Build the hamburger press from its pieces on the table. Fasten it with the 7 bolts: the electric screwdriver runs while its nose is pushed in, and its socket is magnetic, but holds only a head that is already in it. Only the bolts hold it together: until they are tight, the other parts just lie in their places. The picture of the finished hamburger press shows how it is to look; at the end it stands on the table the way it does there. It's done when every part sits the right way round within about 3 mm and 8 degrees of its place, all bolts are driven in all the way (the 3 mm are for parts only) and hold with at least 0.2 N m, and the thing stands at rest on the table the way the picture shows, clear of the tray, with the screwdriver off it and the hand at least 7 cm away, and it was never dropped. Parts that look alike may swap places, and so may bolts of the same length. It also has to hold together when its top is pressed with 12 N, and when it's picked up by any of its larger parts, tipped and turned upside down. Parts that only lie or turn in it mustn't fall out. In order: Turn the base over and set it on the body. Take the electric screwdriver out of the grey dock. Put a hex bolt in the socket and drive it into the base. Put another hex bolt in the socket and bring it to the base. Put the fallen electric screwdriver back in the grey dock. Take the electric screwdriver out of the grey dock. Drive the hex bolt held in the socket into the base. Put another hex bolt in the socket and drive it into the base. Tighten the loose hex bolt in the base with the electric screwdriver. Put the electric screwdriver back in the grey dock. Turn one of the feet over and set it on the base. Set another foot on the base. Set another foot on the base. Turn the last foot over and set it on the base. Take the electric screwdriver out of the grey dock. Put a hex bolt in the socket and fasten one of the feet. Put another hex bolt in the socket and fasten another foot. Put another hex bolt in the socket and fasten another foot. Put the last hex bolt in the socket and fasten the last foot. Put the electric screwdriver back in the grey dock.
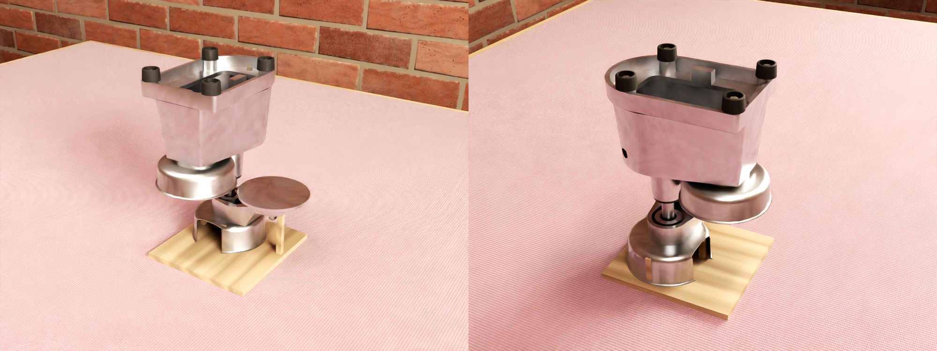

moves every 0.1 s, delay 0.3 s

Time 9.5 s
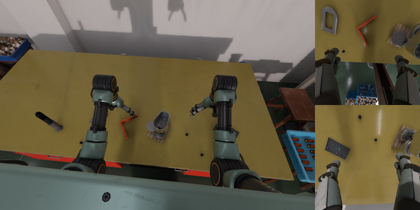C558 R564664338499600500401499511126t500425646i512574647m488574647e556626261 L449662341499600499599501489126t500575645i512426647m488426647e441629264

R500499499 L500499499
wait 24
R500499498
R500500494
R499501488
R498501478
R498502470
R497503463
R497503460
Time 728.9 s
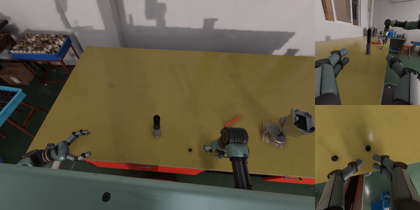C558 R570689295500600500596500471024t500479646i512520647m488519647e566631216 L414666302595498533533500405089t500554646i512447647m488448647e387611235

R503514508
R502512506
R501510502
R501508500
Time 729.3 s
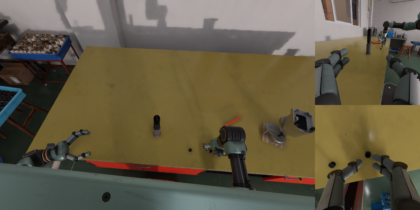C558 R572695299500600500596500471024t500479646i512520647m488519647e566631220 L414666302594498533533500405089t500554646i512447647m488448647e387611235

R501505499
hold
hold
R500500499
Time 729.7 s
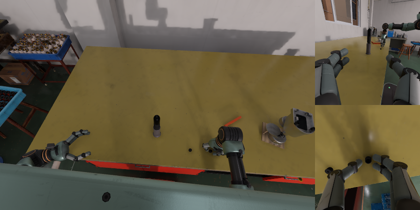C558 R572698300500600500596500471024t500479646i512520647m488519647e566631221 L414666302595498533533500405089t500554646i512447647m488448647e387611235

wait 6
Rt500505500i500497500m500497500
Rt500506500i500495500m500495500
Rt500506500i500495500
Rt500506500i500495500m500495500
Rt500506500i500495500m500495500
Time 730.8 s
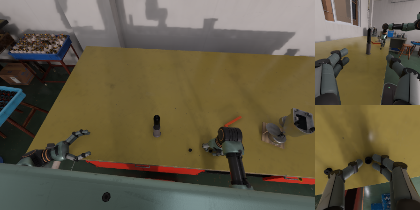C558 R572698300500600500596500471018t500483646i512518647m488517647e566631221 L414666302595498533533500405089t500554646i512447647m488448647e387611235

Rt500506500i500495500m500495500
Rt500501499i500499500m500495500
Rm500495500
Rt500506498i500496498m500498499
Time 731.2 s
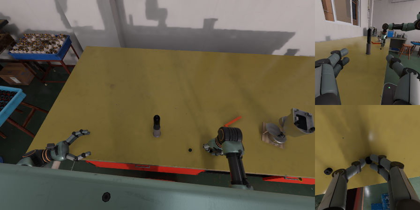C558 R572698300500600500596500471008t500488647i512514647m488512647e566631221 L414666302595498533533500405089t500554646i512447647m488448647e387611235

Rt500510497i500493498m500497498
R501499499t500513495i500491497m500496497
Rt500511495m500495497
Rt500509496m500494498
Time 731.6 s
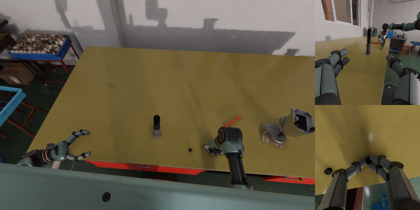C558 R572698300500600500596500471006t500489646i512514647m488510647e566631221 L414666302595498533533500405089t500554646i512447647m488448647e387611235

Ri500490496
hold
hold
Rt500508497i500492497m500495498
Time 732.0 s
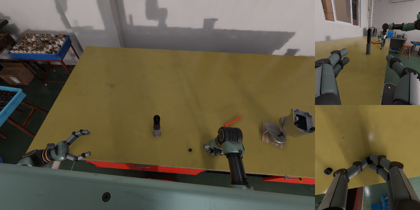C558 R572698300500600500596500471005t500490645i512514647m488510646e566631221 L414666302595498533533500405089t500554646i512447647m488448647e387611235

R501497499t500507497m500496498
R500494499t500506497i500493497
R500489500t500506498i500493498m500497499
R500486500t500506498i500494498
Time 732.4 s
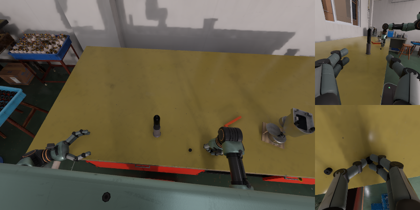C558 R572698300500600500596500471005t500490646i512514647m488510646e566631221 L414666302595498533533500405089t500554646i512447647m488448647e387611235

R501487500t500505498m500498499
R501490499500499500500
hold
R501498499
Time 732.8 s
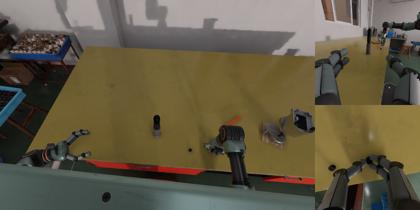C558 R572693300500600500596500471006t500490646i512514647m488510646e566631220 L414666302595498533533500405089t500554646i512447647m488448647e387611235

R501499499
hold
hold
hold
R501502499
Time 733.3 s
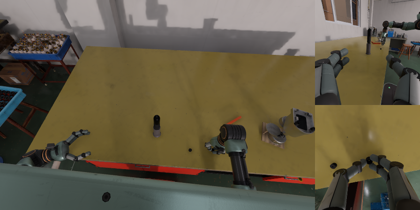C558 R572692300500600500596500471006t500489646i512514647m488511646e566631220 L414666302595498533533500405089t500554646i512447647m488448647e387611235

R501505499
R501509499
R500512499
R500511499
R500508500
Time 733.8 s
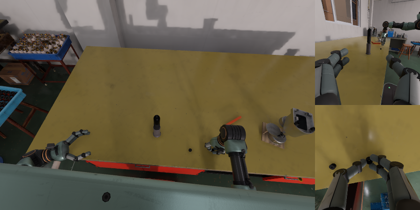C558 R572694300500600500596500471006t500489646i512514647m488511646e566631220 L414666302595498533533500405089t500554646i512447647m488448647e387611235

R501505500
R501502499
hold
hold
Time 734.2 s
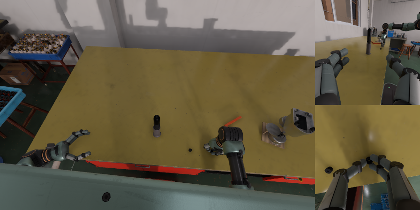C558 R572698300500600500596500471006t500489646i512514647m488511646e566631221 L414666302595498533533500405089t500554646i512447647m488448647e387611235

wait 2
Rt500503499i500496499m500498500
Rt500501500i500499500m500499500
Rt500499500i500501500m500501500
Rt500498500i500502500m500502500
Rt500497500i500503500m500504500
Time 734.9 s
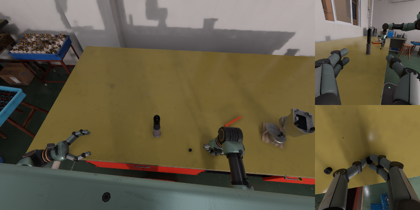C558 R572698300500600500596500471006t500489646i512514647m488511647e566631221 L414666302595498533533500405089t500554646i512447647m488448647e387611235

Rt500496500i500504500m500505500
Ri500504500
Rt500496499i500500499m500502500
Rt500498499i500498499
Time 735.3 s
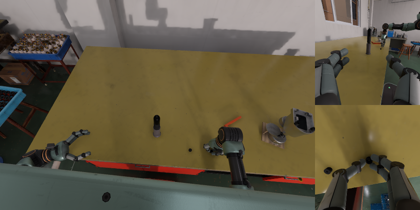C558 R572698300500600500596500471012t500487646i512517648m488513647e566631221 L414666302595498533533500405089t500554646i512447647m488448647e387611235

hold
Rt500496500i500502500m500504500
hold
hold
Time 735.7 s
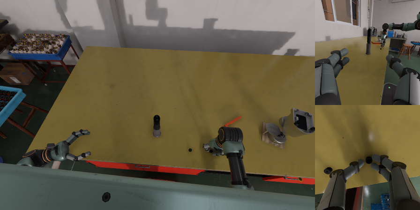C558 R572698300500600500596500471017t500483645i512517647m488516647e566631221 L414666302595498533533500405089t500554646i512447647m488448647e387611235

hold
hold
hold
R500499499
R500498499
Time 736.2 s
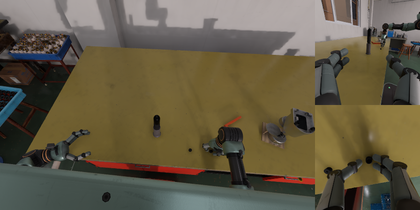C558 R572698300500600500596500471024t500479646i512520647m488520647e566631221 L414666302595498533533500405089t500554646i512447647m488448647e387611235

R500495499
R500491497
R499487494
R498484491
R498483490
R499485489
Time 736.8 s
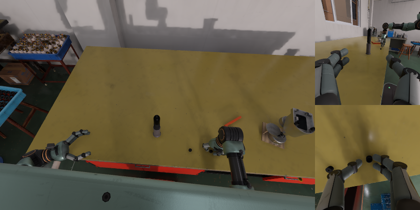C558 R571695299500600500596500471024t500479646i512520647m488520647e566631219 L414666302595498533533500405089t500554646i512447647m488448647e387611235

R499490490500501500500
R500495495
R500498498500500500500
hold
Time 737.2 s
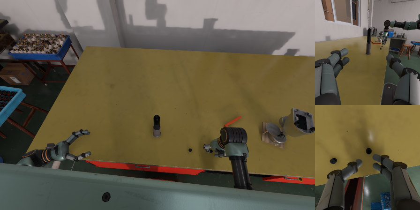C558 R571689295500600501596500471024t500479646i512520647m488520647e566630215 L414666302595498533533500405089t500554646i512447647m488448647e387611235

hold
hold
hold
hold
hold
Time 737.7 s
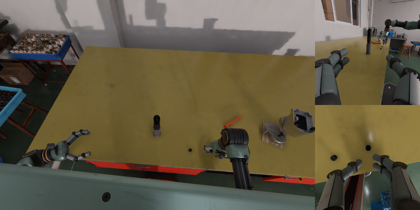C558 R570689294500600501596500471024t500479646i512520647m488520647e566630215 L414666302595498533533500405089t500554646i512447647m488448647e387611235

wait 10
R501500500
R502502502
R502506504
R503510508
R504513511
R504513510
R504513507
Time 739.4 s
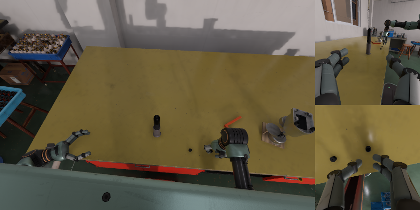C558 R571690296500600500596500471024t500479646i512520647m488520647e566631217 L414666302595498533533500405089t500554646i512447647m488448647e387611235

R503511504
R502509501
R501506499
R500503499
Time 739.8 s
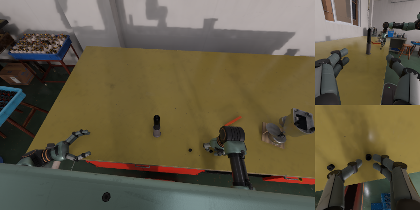C558 R572696300500600500596500471024t500479646i512520647m488520647e566631220 L414666302594498533533500405089t500554646i512447647m488448647e387611235

hold
hold
R501500499
hold
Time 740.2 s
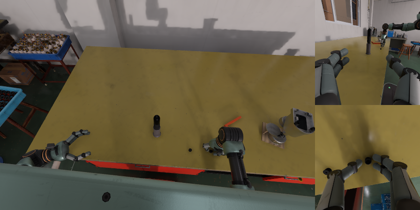C558 R572698300500600501596500471024t500479646i512520647m488520647e566631221 L414666302595498533533500405089t500554646i512447647m488448647e387611235

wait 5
Rt500505500i500494500m500495500
hold
Rt500505500i500494500m500495500
R500499500t500505500i500494500m500495500
Rt500505500i500494500m500495500
Rt500505500i500494500m500495500
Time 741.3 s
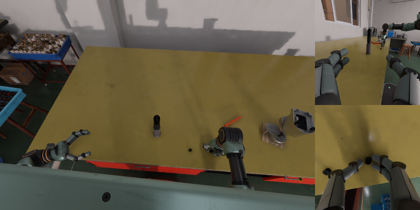C558 R572698300500600501596500471016t500483646i512516647m488516647e566631221 L414666302595498533533500405089t500554646i512447647m488448647e387611235

Rt500501500i500498499m500495500
Rt500503499i500497499m500498500
Rt500506497i500495497m500497498
Rt500510496i500492497m500495497
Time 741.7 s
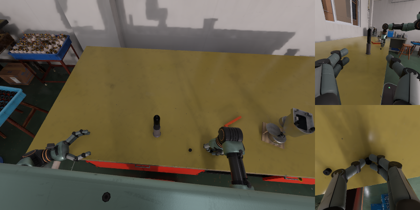C558 R572698300500600501596500471008t500487646i512511648m488512647e566631221 L414666302595498533533500405089t500554646i512447647m488448647e387611235

Rt500510496m500494497
R501499499
hold
hold
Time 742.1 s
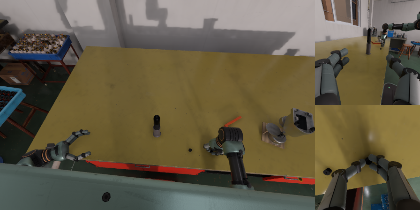C558 R572698300500600501596500471006t500488645i512510647m488511646e566631221 L414666302595498533533500405089t500554646i512447647m488448647e387611235

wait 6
Rt500507497m500495498
R500496499t500506497i500494498
R500492499t500505498i500495498m500496499
R500488499
R501487499m500497499
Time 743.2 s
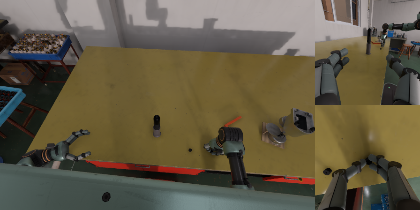C558 R572698300500600501596500471006t500488645i512510647m488511646e566631221 L414666302595498533533500405089t500554646i512447647m488448647e387611235

R501488499t500505498
R501492500i500496498
R501496500
hold
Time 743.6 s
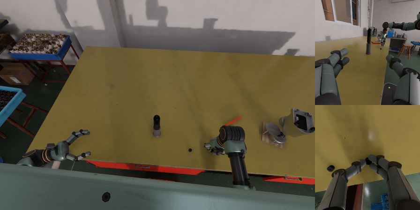C558 R572694300500600501596500471006t500488645i512510647m488511647e567631220 L414666302595498533533500405089t500554646i512447647m488448647e387611235

Ri500496499
R500499499
hold
Rt500504498
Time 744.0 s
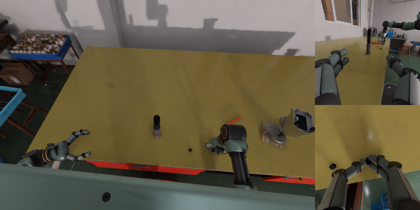C558 R573692300500600501596500471006t500488645i512511647m488511647e567631220 L414666302595498533533500405089t500554646i512447647m488448647e387611235

B500497500
B500485500
B500468500
B501455500
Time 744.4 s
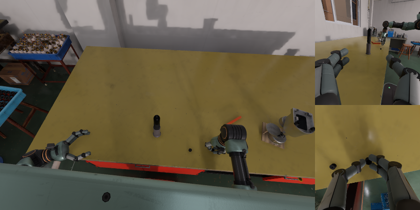C558 R572692300500600501596500471007t500488645i512511647m488511647e567631220 L414666302595498533533500405089t500554646i512447647m488448647e387611235

B501451500
B501454500
B500467500
B500484500
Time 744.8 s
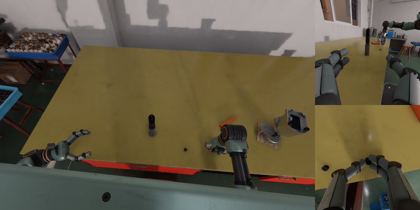C558 R574692300501600501596499471007t500487645i512511647m488511647e572631220 L415666302595498532533500405089t500554646i512447647m488448647e391611234

hold
hold
hold
hold
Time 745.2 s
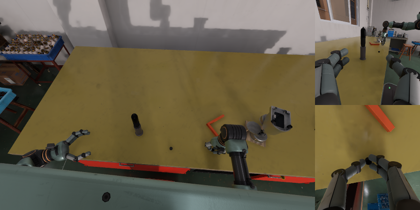C558 R571693300500600501596501471007t500487645i512511647m488511647e564631221 L412665302594499533533501406089t500554646i512447647m488448647e384612236

hold
hold
hold
hold
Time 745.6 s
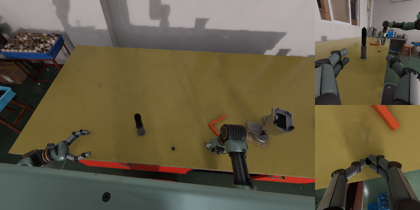C558 R573692300501600501596500471007t500487645i512511647m488511647e568631220 L414666302595498533533500405089t500554646i512447647m488448647e388611235

hold
hold
hold
hold
